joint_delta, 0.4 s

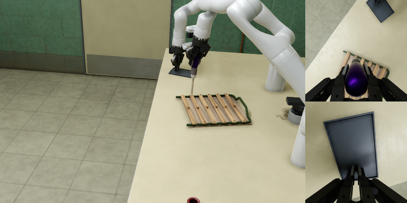R joints -29 56 -29 80 31 52 146, 608 -461 28, 0 0 -100, 42 91 0, 7. L joints 22 50 -52 65 41 68 -16, 511 -130 213, 13 -18 -97, -80 -60 1, 36. Camera 543 1535 884, 9 -87 -48, -99 -12 3

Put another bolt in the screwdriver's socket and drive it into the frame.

R501500501504501497497501 L497499500499499501504464
